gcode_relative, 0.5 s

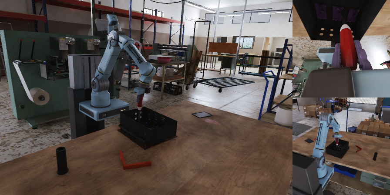R 510 18 214, -20 -5 -98, 25 -97 0, 27. Base. Camera 1338 -778 559, -67 69 -28, 70 71 4

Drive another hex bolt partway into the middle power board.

G91 G1 X-0.4 Y-0.4 Z-15.6 A0.0 B0.0 C0.0 S0.3
